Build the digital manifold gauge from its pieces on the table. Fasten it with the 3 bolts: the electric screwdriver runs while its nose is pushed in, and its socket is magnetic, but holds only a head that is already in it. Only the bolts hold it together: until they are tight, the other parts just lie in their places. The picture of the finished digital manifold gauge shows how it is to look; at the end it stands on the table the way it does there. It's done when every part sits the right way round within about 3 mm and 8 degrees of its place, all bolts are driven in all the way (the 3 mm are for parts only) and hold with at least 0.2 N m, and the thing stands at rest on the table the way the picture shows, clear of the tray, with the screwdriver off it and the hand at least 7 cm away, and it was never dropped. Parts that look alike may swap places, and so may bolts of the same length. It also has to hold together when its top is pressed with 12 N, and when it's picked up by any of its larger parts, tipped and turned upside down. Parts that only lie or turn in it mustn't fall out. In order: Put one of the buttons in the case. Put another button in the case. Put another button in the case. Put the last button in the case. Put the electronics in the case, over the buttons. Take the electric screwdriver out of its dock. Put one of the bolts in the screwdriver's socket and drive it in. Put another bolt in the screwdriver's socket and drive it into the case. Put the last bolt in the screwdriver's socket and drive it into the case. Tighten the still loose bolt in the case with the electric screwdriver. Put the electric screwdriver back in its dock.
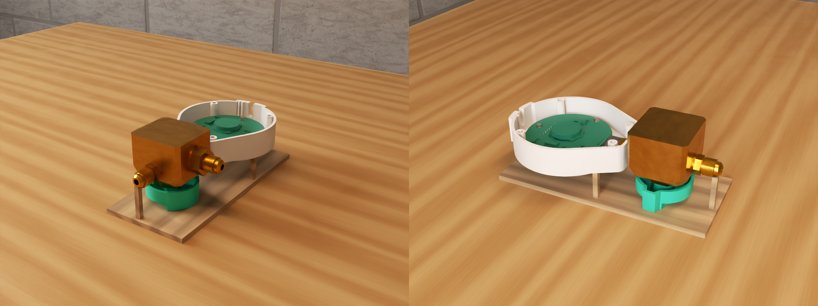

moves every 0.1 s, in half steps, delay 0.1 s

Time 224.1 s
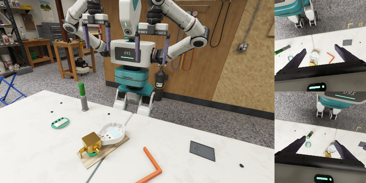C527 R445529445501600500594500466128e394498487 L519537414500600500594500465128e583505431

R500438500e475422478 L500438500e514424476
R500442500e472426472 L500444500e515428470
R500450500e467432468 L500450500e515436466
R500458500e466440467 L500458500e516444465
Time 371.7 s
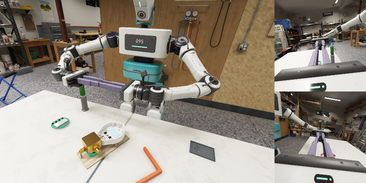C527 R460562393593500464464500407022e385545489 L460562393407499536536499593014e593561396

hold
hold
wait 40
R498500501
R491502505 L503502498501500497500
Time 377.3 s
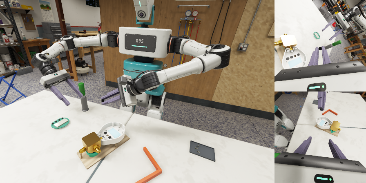C527 R419594398562575476459505409078e382529489 L462583384424558529469427561014e583521383

R400576508527506561504 L507544477533448441500e409410512
R410568505525506557500 L508542479526442443500
R425562503521504551500 L508540479521440446500e405442524
R444556503514502540500 L508546479518438448500e417482521
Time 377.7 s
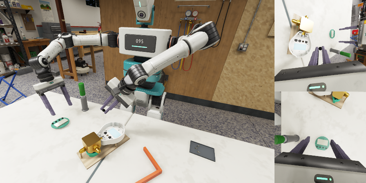C527 R398610400522597492453503412092e385525478 L464593379445581521422442521014e563502385

R463544501508502525500 L509546476514434450500e422502518
R484530500504502511500 L508542479508430451500e425514519
R496518500503500505500 L509542481503432454500e427526518
L508542482499434459500e431538517
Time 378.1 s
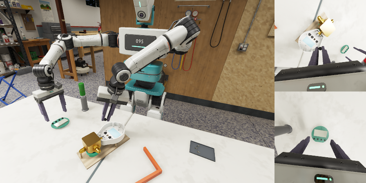C527 R389619400502600499451500413092e388526471 L466601374469594512407472478014e546501389

R502502499 L508540482496442465500e438546518
L504538486495456475500e452548517
R500500500 L502532492495470484500e469540511
L503524498497484490500
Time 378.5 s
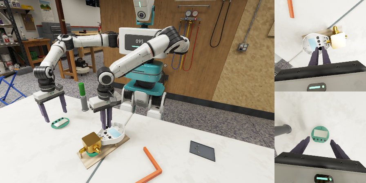C527 R389621400500600500451500413092e388527471 L468612370496600502424498435014e533511393

L503516501
Le502508496
Re499502503
hold
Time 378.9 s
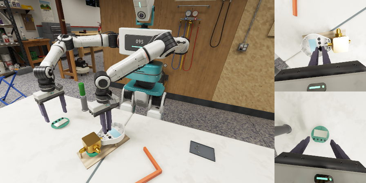C527 R389621400501600500451501413092e388526471 L468615370501600500429501430014e531515394

hold
hold
hold
hold
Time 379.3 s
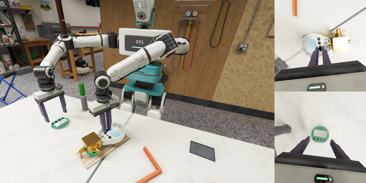C527 R389621400501600500451500413092e388527471 L468615369500600500429500430014e531516393

hold
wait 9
L500504500
L500510500e502512496
L499516503
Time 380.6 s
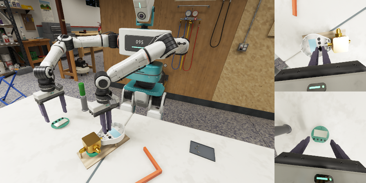C527 R389621400501600500451500413092e388527471 L468616369500600500429500430014e531516393

L499520503e503520498
L502524503
L503520501e507520496
L502514499
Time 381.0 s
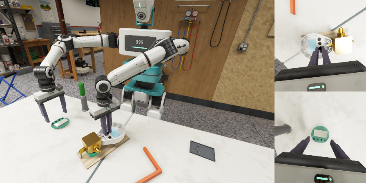C527 R389621400501600500451500413092e388527471 L468620370500600500429501430014e532520393

L500512500
L498508501
L500504500
hold
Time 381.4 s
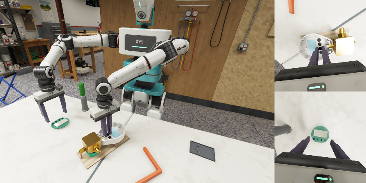C527 R389621400501600500451500413092e388527471 L468622370500600500429500430014e532523392

hold
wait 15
L497502499
hold
L498500501
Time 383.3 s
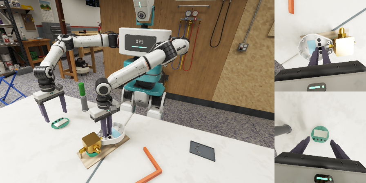C527 R389621400501600500451500413092e388527471 L468623370500600500429500430014e532523393

hold
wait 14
L500500500498500501504
hold
L500500500500500500500
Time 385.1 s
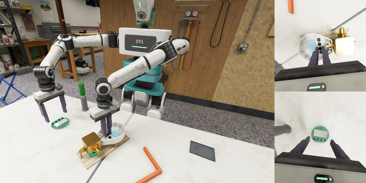C527 R389621400501600500451500413092e388527471 L468623370500600500429500430014e532523393

hold
hold
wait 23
L500498500
L500496500
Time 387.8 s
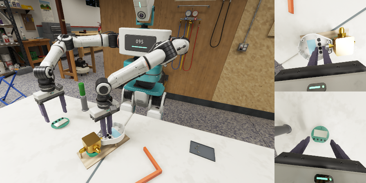C527 R389621400501600500451500413092e388527471 L468623370500600500429500430018e532523393

L500494500
L500492500
L500492500
L500492500
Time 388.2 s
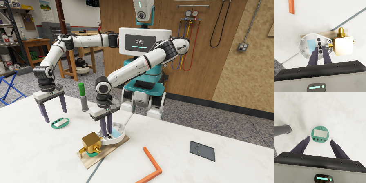C527 R389621400501600500451500413092e388527471 L468621370500600500429500430018e532522392

hold
hold
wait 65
R500502500500500500497 L500496500
R503506498 L500488500
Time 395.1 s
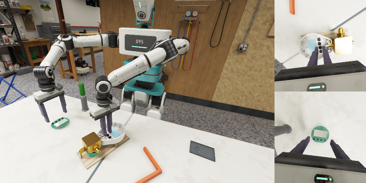C527 R389621400501600500451500413092e388527471 L468620370500600500429500430018e532521392

R507512496 L501478502
R511520496 L501468502
R516526495500500500497 L503458501
R518532494 L502452499
